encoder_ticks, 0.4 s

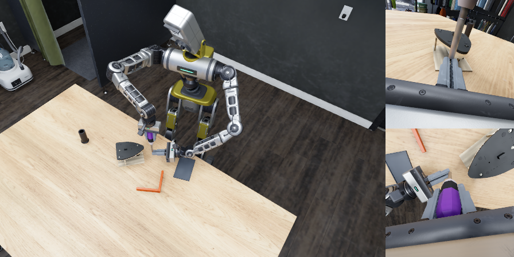R joints 102 21 -107 89 101 -77 55, 468 -63 972, 0 1 -100, 18 -98 -1, 32. L joints 48 28 -93 77 26 25 -154, 463 -52 834, 33 -94 -11, -94 -33 0, 3. Torso joints 433. Base. Camera 1326 431 2222, -62 -19 -76, -35 94 5
3204,2287,829,3058,3200,1167,2670,32,2593,2370,994,2925,2348,2327,295,3,433,0,0,2048

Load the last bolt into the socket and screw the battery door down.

3202,2288,828,3061,3197,1171,2672,0,2548,2345,1031,2870,2345,2415,265,5,433,0,0,2048
